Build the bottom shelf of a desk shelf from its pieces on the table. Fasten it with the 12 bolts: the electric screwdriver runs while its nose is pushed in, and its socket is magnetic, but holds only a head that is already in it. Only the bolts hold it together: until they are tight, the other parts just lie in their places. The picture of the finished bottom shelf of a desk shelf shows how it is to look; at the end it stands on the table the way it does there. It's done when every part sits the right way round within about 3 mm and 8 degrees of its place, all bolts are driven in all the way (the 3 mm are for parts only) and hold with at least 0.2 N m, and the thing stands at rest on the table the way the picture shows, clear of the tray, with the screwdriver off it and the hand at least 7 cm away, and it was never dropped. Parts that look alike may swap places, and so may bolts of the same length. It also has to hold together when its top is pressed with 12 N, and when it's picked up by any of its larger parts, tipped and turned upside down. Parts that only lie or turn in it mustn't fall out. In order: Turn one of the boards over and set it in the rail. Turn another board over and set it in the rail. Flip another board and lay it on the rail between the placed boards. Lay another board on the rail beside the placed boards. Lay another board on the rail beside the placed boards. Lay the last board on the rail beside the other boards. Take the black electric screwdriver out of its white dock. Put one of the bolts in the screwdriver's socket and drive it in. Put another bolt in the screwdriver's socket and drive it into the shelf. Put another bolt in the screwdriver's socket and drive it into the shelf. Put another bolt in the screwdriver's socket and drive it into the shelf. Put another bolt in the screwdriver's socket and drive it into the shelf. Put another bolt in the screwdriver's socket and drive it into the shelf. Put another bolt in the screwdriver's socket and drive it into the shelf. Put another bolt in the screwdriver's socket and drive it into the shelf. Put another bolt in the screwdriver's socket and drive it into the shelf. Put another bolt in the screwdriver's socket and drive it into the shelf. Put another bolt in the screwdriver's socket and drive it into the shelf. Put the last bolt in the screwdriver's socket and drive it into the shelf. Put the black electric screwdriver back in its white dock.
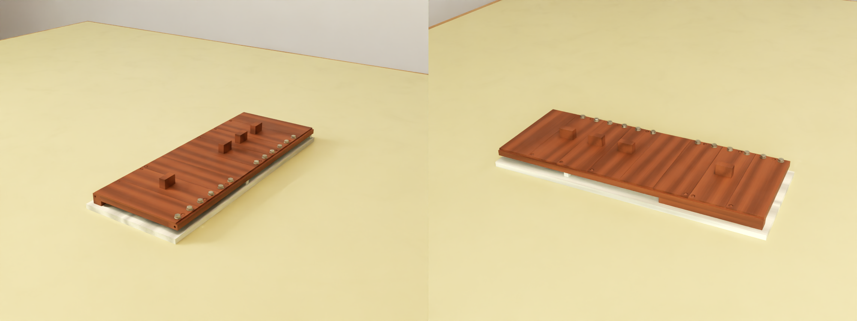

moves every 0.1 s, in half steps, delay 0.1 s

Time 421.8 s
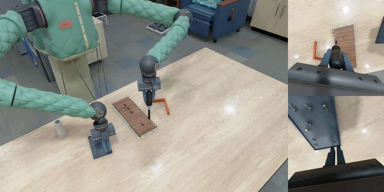C541 R453732412516593467591499542008e338615409 L504696464499600500401499485032e555632580

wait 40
R500500502
R497502504498502500500 L500500502
R497504504498504500500 L498502502
R500504502 L498504502
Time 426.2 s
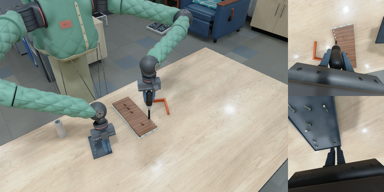C541 R452733412516593466591499541008e338615409 L504696464499600500401499485032e555632580

R502504502 L498506502
R500502502 L500508502
R500502502 L499508504
R500502502
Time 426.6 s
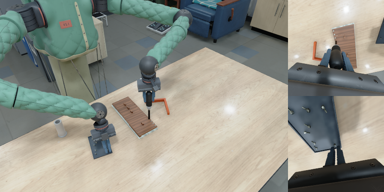C541 R453734412515593466592499540008e339616409 L504697464499600500401499485032e555633580

R500502502
R500502500
R500502502 L500506502
hold
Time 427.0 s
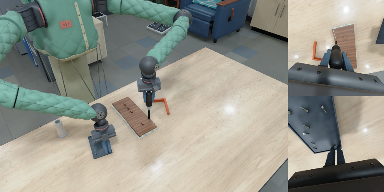C541 R453735412515593466592499540008e339617409 L504697464499600500401499485032e555633580

hold
R498496502500500500493
hold
hold
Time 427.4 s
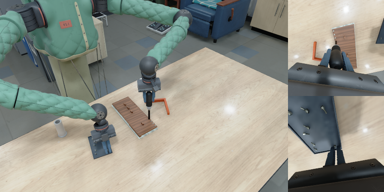C541 R452736412515593466592499540008e339617409 L504697464499600500401499485032e555633580

hold
hold
hold
R500498502
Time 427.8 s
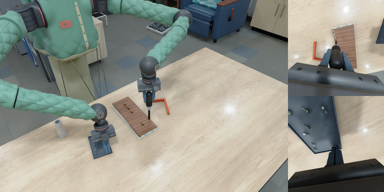C541 R452736412516593466592499540002e339617409 L504697464499600500401499485032e555633580

L497506504
hold
hold
L500504502
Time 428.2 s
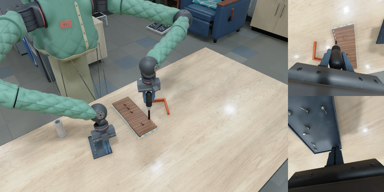C541 R453736412516593466592499540002e339617409 L504698464499600500401499485032e555633580

hold
hold
hold
L500506502
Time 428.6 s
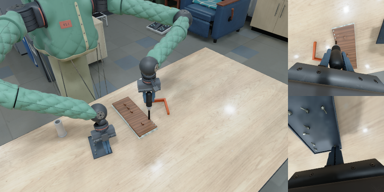C541 R453736412515593466592499540002e339617409 L504698464499600500401499485032e555633580

hold
hold
hold
hold
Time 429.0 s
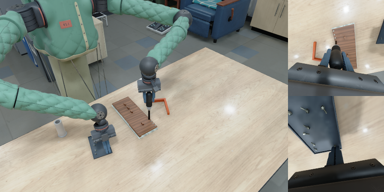C541 R453736412516593466592499540002e339617409 L504698464499600500401499485032e555633580

L499506504
hold
hold
hold
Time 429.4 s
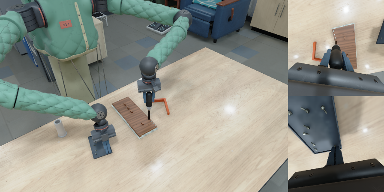C541 R453736412516593466592499540002e339617409 L504698464499600500401499485032e555633580

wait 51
R500490502 L497502504
R501474504500502500500 L497496504
R506462511507508497500 L495492507498500498500
R514458526516522488500 L489494519491500493500
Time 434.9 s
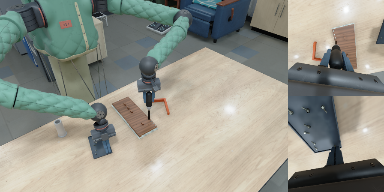C541 R453734412515593466592499540002e338616409 L504697464499600500401499485032e555633580

R519464537525534484500 L482498528482500487500
R518474541531542483500 L478500535478500484500e507502531
R520480542533544481500 L476500539478500484500
R522486542535546483500 L474504537476500484500
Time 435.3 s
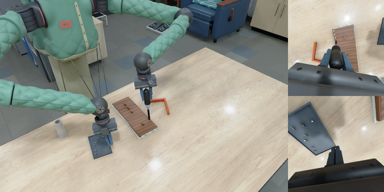C541 R456726419519596478597485517002e335617409 L501697469509599487401507485032e557632586

R520490542537546485500 L477506533476500484500
R520490543536546487500e504530503 L477508529478500486500
R522492544536546491500 L480508527480500487500
R523492546537544494500 L482508526482500487500
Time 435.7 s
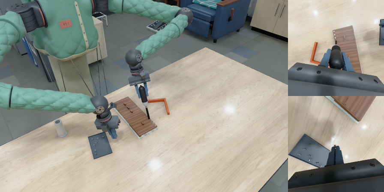C541 R461724428525597496594475477002e332623409 L496699475521593469403516482032e558635594

R521492548539544496500 L487506520485500490500
R521490548539546496500 L492494513491500495500
R523490546538544500500 L495484507
R521492546536538502500e518528503 L497478504
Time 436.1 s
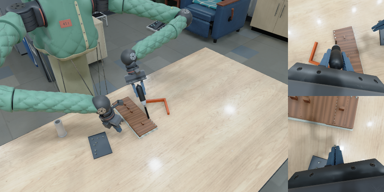C541 R466723437530594514579484441002e332629409 L494700479527587459404521480032e558638598

R520490542528530500500 L497478504e503488492
R519490537518520501500 L497484504
R514490526508508501500
R506494515502502500500
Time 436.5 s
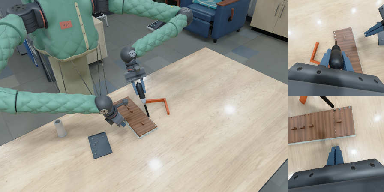C541 R471721446534590526563499422002e334633410 L493697480527587459404521480032e559636598

hold
hold
hold
hold
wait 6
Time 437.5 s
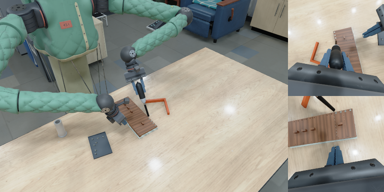C541 R472721447534590527562500422002e335633410 L493697480527587459404521480032e559636598

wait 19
L498486502500498502500
L498468500498492512500
L499454496496482524500
L500452488494472538500
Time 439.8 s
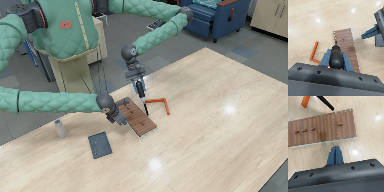C541 R472721447534590527562500422002e335633410 L493693479523588460404514476032e559635599

L499456482495464546500
L500462476498462550500e499510506
L498470473500462551500
L498472471504460551500
